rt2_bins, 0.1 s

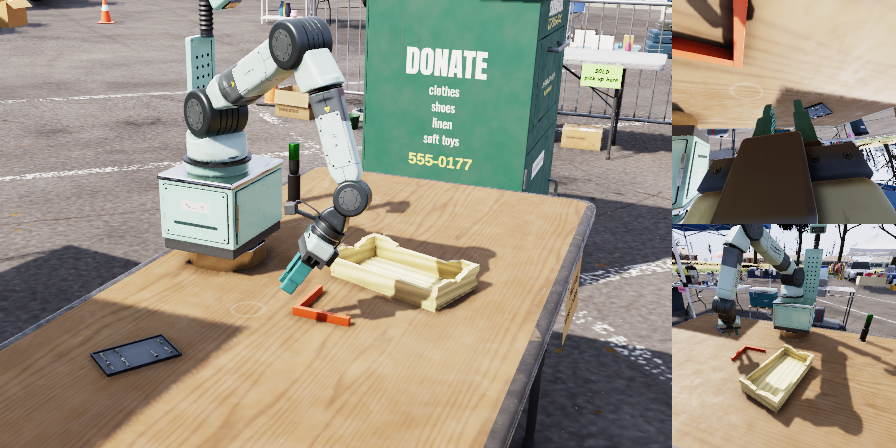R 315 -282 101, -50 -29 -81, 50 -87 0, 28. Camera 987 -1631 770, -37 87 -34, 92 39 2

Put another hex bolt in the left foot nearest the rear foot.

0 118 113 126 132 122 115 178
